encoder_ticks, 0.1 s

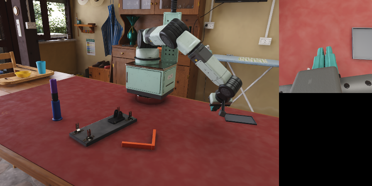R joints -42 77 43 79 -17 69 -130, 86 416 829, -60 -32 -73, -48 87 1, 6. Camera 1125 572 1240, -82 -47 -33, -51 86 2
1566,2928,2533,2941,1859,2828,573,6

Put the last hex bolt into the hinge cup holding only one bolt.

1646,2870,2508,3055,1856,2740,565,0
